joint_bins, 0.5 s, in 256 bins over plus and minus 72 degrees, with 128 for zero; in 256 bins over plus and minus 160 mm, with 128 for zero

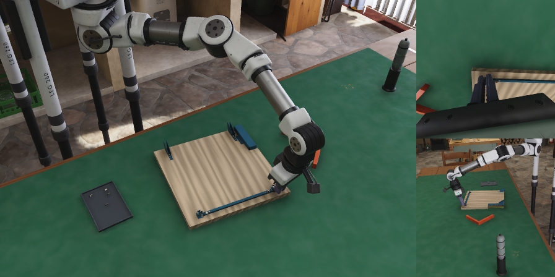R joints -30 100 125 55 59 82 -9, 850 98 35, -23 4 -97, -11 -99 -2, 6. Torso joints 607. Base. Camera 1219 -586 896, -51 54 -67, 73 69 0

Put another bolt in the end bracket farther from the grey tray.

128 128 128 128 128 128 128 15 128 128 128 128
